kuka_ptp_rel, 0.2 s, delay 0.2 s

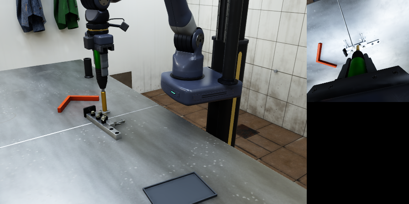R joints -28 38 67 0 76 15, 518 241 956, -1 -1 -100, -22 98 0, 36. Torso joints 430. Base. Camera 699 1122 1218, -35 -85 -39, -92 38 0

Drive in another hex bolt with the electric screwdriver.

PTP_REL {A1 -0.25, A2 0.47, A3 -0.41, A4 0.00, A5 -0.06, A6 0.25}
GRIP(0.2)
